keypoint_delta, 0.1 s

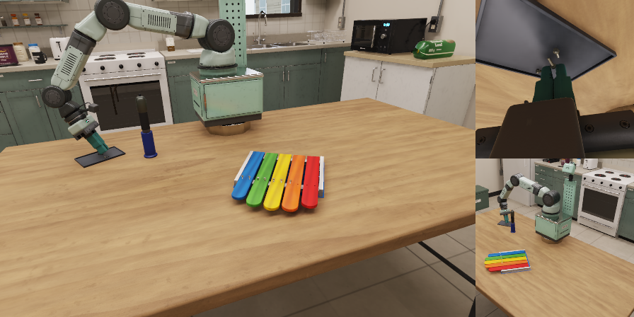R -501 401 956, 47 88 1, -1 0 100, 6. Camera 431, -2 43 90, 100 4 0

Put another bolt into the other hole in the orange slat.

R500499508501500525495500512
